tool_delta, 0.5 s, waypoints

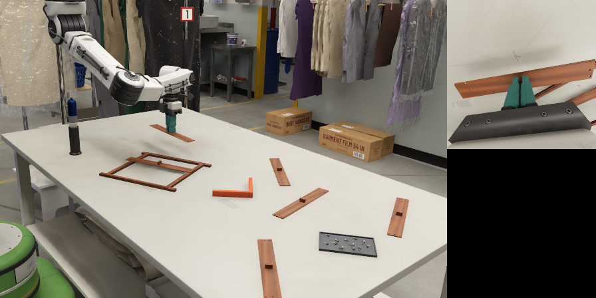R -203 557 1912, 0 100 0, 64 0 -77, 7. Base. Camera 644, 1 32 95, 100 -3 0

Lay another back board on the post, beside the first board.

R390620515501499458498 B500500500
